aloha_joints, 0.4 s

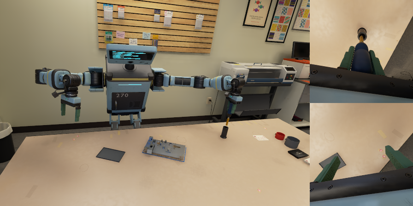R joints 145 71 -103 117 93 -96 90, 454 -382 232, 12 -12 -98, -71 -70 0, 110. L joints 122 70 -72 51 -102 106 70, 477 687 229, 0 -1 -100, -100 -1 0, 34. Torso joints 372. Base. Camera 1467 -184 731, -89 27 -38, 26 96 7
[2.132, 1.223, -1.259, 0.887, -1.778, 1.856, 1.216, 0.31, 2.535, 1.237, -1.793, 2.051, 1.616, -1.684, 1.579, 1.00, 0.372, 0.000, 0.000, 0.000]

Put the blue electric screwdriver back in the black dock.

[2.116, 1.237, -1.258, 0.900, -1.769, 1.843, 1.217, 0.00, 2.535, 1.237, -1.793, 2.051, 1.615, -1.684, 1.579, 1.00, 0.372, 0.000, 0.000, 0.000]
